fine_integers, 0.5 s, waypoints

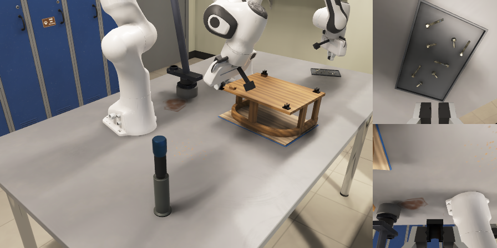R 337 -219 204, -41 0 -91, -1 -100 1, 14. L 390 724 86, 0 0 -100, -74 67 0, 7. Camera 939 -1093 620, -58 67 -47, 76 65 0
33714,-21897,20352,30665,-191,-6501,1448,39005,72411,8573,12701,-28702,59,714

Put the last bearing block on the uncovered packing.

30480,-11693,19404,30858,-1447,-6797,29,39002,72424,8568,12701,-28702,64,857
